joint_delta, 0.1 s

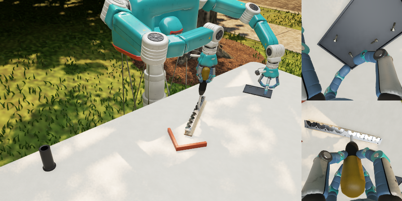R joints 76 26 -70 102 81 -93 4, 372 -33 196, -4 -1 -100, 8 100 -1, 26, tips 0 -19 123, 21 0 122, 0 21 123, -19 0 123. L joints 50 62 -72 80 -103 62 -129, 476 422 28, 5 2 -100, -93 -35 -5, 13, tips 0 13 111, 96 0 108, 0 -13 111, -96 0 108. Torso joints 493. Base. Camera 1002 -911 734, -64 56 -53, 66 75 0

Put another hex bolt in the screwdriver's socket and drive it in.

R495513498539477508524485t498524486i471501482m493465476r534501477 L500500500500500500500501t500500500i500500500m500500500r500500500 B500500500
